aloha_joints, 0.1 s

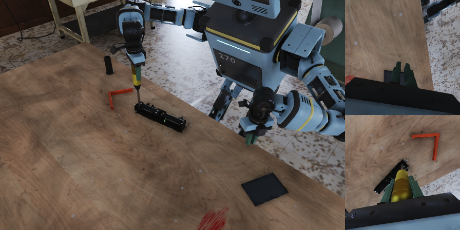R joints 133 51 -92 103 -80 96 74, 508 -266 224, 0 0 -100, -37 -93 -1, 35. L joints 90 59 -57 125 82 -104 119, 417 276 122, -1 0 -100, -85 53 0, 11. Torso joints 369. Base. Camera 1111 494 879, -54 -49 -68, -67 74 1
[1.574, 1.027, -0.991, 2.188, 1.431, -1.819, 2.083, 0.10, 2.328, 0.887, -1.609, 1.798, -1.393, 1.674, 1.300, 0.31, 0.369, 0.000, 0.000, 0.000]

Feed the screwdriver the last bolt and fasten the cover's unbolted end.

[1.573, 1.027, -0.991, 2.189, 1.431, -1.818, 2.083, 0.10, 2.329, 0.884, -1.607, 1.788, -1.390, 1.679, 1.294, 0.23, 0.369, 0.000, 0.000, 0.000]
